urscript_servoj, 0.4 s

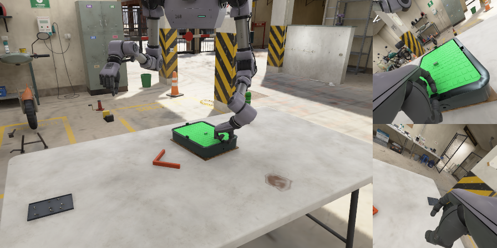R joints -14 7 130 11 -75 -5, 401 -268 321, 9 2 -100, 98 17 9, 18, tips 15 23 124, 22 69 125, 5 44 74, -11 40 66, -27 38 60. L joints -10 9 84 50 -91 -112, 238 218 65, -5 -10 -99, 28 95 -11, 7, tips 16 -31 108, 22 -62 109, 5 -44 73, -11 -40 65, -27 -38 59. Torso joints 676. Base. Camera 1440 470 641, -87 -32 -37, -34 94 -1
servoj([-0.2402, 0.1181, 2.2754, 0.1914, -1.3007, -0.0833]) # right
rq_move(207) # right
set_thumb([0.015, 0.023, 0.124]) # right
set_index([0.022, 0.069, 0.125]) # right
set_middle([0.005, 0.044, 0.074]) # right
set_ring([-0.011, 0.040, 0.066]) # right
set_little([-0.027, 0.038, 0.060]) # right
servoj([-0.1673, 0.1535, 1.4649, 0.8647, -1.5847, -1.9613]) # left
rq_move(237) # left
set_thumb([0.016, -0.031, 0.108]) # left
set_index([0.022, -0.062, 0.109]) # left
set_middle([0.005, -0.044, 0.073]) # left
set_ring([-0.011, -0.040, 0.065]) # left
set_little([-0.027, -0.038, 0.059]) # left
set_torso([0.676])
set_base([0.000, 0.000, 0.0000])

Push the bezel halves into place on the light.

set_ring([-0.012, 0.039, 0.066]) # right
servoj([-0.1789, 0.1576, 1.5022, 0.8694, -1.6003, -1.9406]) # left
rq_move(233) # left
set_thumb([0.016, -0.030, 0.109]) # left
set_index([0.022, -0.063, 0.109]) # left
set_ring([-0.012, -0.040, 0.066]) # left
set_little([-0.027, -0.038, 0.060]) # left
